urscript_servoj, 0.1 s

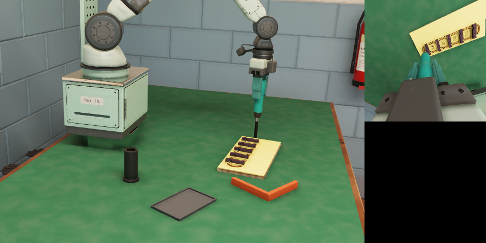R joints -18 42 -2 97 2 41 34, 493 115 186, 1 1 -100, -33 -95 -1, 34. Camera 577 -1385 552, -21 93 -31, 97 24 4
servoj([-0.3061, 0.7261, -0.0295, 1.6984, 0.0332, 0.7103, 0.5922])
rq_move(163)

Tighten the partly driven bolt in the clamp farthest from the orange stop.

servoj([-0.3057, 0.7297, -0.0296, 1.6948, 0.0332, 0.7099, 0.5918])
rq_move(254)
